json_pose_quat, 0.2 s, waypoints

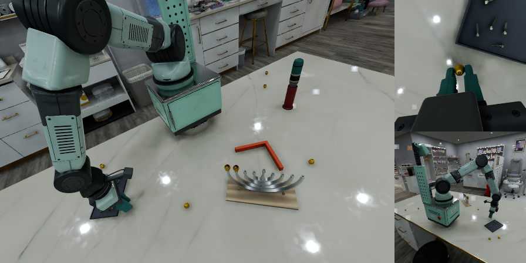R 251 -390 795, 0 15 -99, -100 -2 0, 17. Camera 637 -253 1330, -67 29 -68, 51 84 -15
{"arm": {"position": [0.251, -0.390, 0.795], "rotation": [0.053, -0.711, 0.699, 0.053], "gripper": 0.017}}

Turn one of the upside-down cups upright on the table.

{"arm": {"position": [0.237, -0.377, 0.794], "rotation": [0.120, -0.631, 0.760, 0.095], "gripper": 0.014}}
